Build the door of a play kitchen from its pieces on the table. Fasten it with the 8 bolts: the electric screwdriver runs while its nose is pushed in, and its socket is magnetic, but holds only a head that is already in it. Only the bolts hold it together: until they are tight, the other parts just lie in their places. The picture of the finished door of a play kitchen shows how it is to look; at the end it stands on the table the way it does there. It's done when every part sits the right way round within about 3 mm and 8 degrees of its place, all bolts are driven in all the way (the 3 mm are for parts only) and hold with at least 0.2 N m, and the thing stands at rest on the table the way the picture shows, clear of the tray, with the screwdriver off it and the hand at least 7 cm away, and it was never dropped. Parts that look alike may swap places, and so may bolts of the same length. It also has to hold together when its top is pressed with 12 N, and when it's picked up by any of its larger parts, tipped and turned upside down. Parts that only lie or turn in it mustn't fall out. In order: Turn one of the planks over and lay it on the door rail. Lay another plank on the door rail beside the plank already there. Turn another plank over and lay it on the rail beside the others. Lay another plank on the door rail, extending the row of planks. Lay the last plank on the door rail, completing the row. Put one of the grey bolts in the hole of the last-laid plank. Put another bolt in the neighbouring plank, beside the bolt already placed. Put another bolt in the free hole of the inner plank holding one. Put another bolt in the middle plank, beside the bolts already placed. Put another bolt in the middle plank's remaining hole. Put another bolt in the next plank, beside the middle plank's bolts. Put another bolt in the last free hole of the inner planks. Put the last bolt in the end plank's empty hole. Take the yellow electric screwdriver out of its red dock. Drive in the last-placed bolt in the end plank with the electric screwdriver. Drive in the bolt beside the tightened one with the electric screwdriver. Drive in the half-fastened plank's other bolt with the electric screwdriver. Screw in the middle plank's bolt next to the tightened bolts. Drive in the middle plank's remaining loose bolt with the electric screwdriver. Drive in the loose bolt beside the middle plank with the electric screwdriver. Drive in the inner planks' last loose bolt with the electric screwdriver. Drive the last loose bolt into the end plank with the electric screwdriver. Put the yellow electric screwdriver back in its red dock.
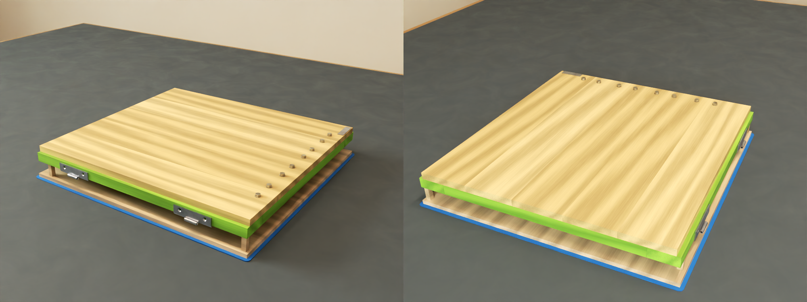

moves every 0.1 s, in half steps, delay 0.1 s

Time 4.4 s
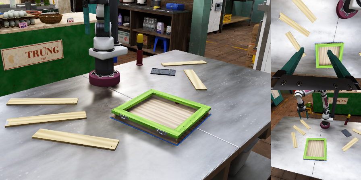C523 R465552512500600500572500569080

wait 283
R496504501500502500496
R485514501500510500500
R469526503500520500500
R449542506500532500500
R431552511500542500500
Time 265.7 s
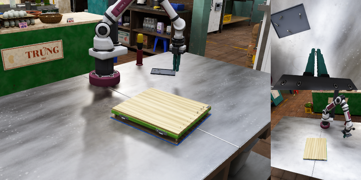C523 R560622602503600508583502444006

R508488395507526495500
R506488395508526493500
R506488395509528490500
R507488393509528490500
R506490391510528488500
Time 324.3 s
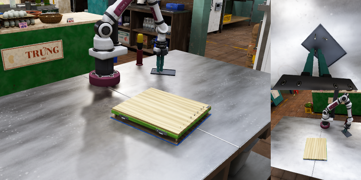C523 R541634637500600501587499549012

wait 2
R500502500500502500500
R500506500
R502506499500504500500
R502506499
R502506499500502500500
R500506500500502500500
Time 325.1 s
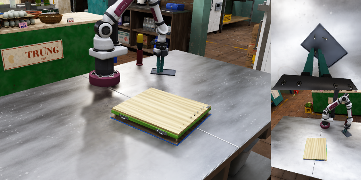C523 R541636636500600501588499547012

R500508500
R500508500
R500506500
R499504498500500500488
hold
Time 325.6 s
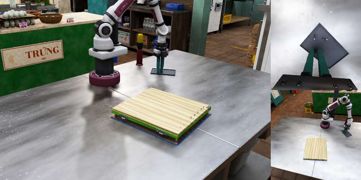C523 R541637636500600501589500546008

hold
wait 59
R501494497500502500500
R503480490500504500500
R504466471503512501500
R508458446504524505500
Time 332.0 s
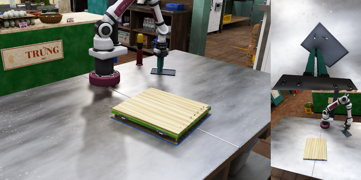C523 R541634635500600502590499544006

R508460424505534509500
R512466410508540510500
R513472403510542509500
R514474399512542508500
R511478398511542507500
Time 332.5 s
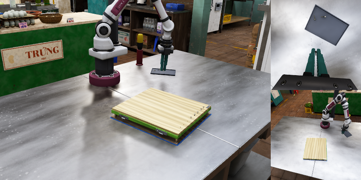C523 R544625614495599512599503513006

R512480395513542506500
R512482395514542503500
R512484393516542503500
R512486393517540500500
R512488395516540498500
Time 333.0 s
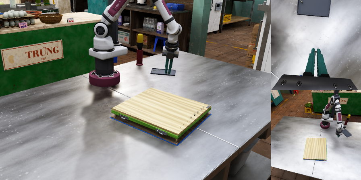C523 R547620587499596528597508477006

R512488395518540497500
R510490394519538495500
R510488394518538491500
R510488394517538489500
R509488392519538487500
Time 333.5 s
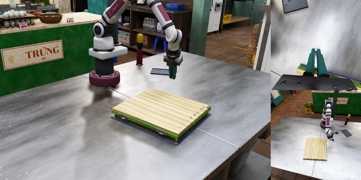C523 R550617560516589542584510447006

R509492392518540485500
R508496390517540483500
R506496389516538479500
R506496389515538477500
R508496390512538476500
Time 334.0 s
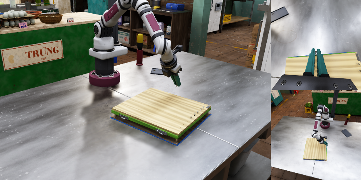C523 R552615532543577547564510424006

R510498390509540473500
R508498388509540471500
R505498387508540469500
R503500386505540468500
R503504388501540468500
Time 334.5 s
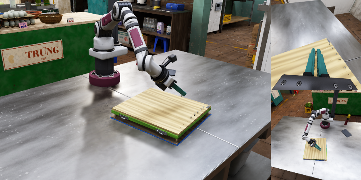C523 R553614504573559535538507408006

R502508390499540468500
R502518397497538469500
R503528405496534472500
R502532431494526479500
R502532459495516487500
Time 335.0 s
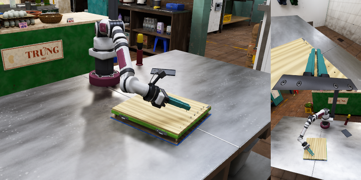C523 R554618478592537510510500401006

R502524482498510494500
R500512494
hold
hold
hold
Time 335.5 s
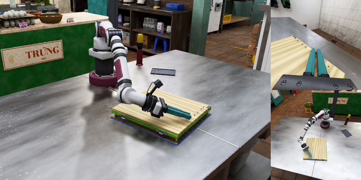C523 R554622475594534504504498400006

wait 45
R501502502
R503506503
R503508503
R501508502
R500508500
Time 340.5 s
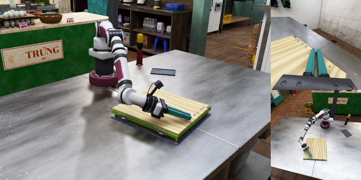C523 R554623475594533504504498400006

R500510500
R500510500
R500514500
R500500500500500500500
hold
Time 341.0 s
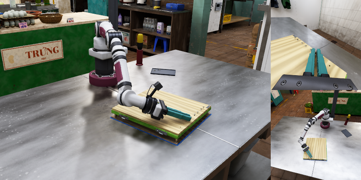C523 R554624475595532504504498400006

hold
hold
hold
R501500502500500500514
R501500502500500500507
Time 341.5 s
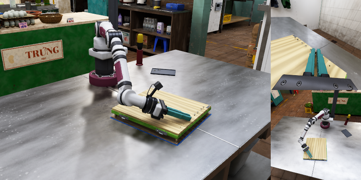C523 R554624475594533504504498400006

hold
hold
hold
hold
hold
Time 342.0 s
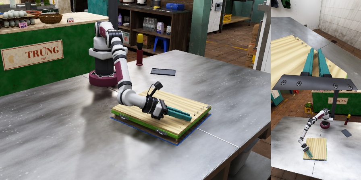C523 R554624475594533504504498400013

hold
hold
hold
hold
hold
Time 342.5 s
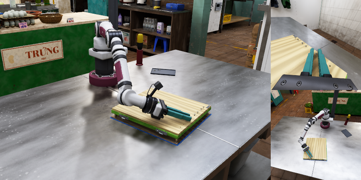C523 R554624475594533504504498400013

hold
hold
hold
hold
hold
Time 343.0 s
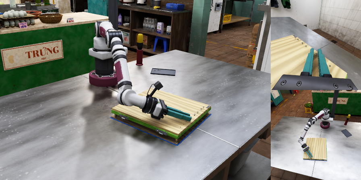C523 R554624475594533504504498400013

hold
hold
hold
hold
hold
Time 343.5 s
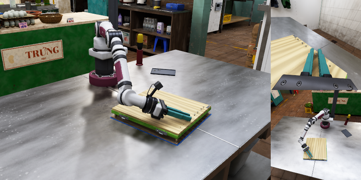C523 R554624475594533504504498400013

hold
hold
hold
hold
hold
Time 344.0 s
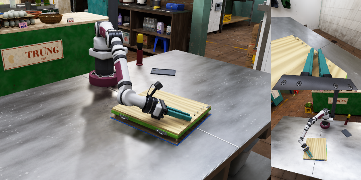C523 R554624475594533504504498400013

hold
hold
hold
hold
hold
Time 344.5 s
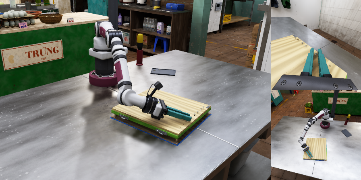C523 R554624475594533504504498400013

hold
hold
hold
hold
hold
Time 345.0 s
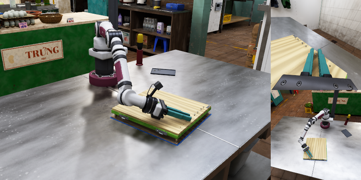C523 R554624475594533504504498400013

R499496503498498501500
R497484510497494503500
R496472523491488505500
R493466545481474511500
R493470567471462515503
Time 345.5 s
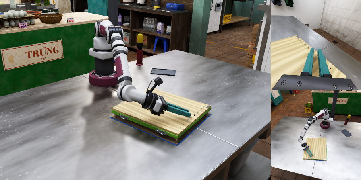C523 R553619480592537509514491401013

R491476580466454517500
R491482586465448515500
R491486586464446513496
R491490586466444511500
R491492584466444511500
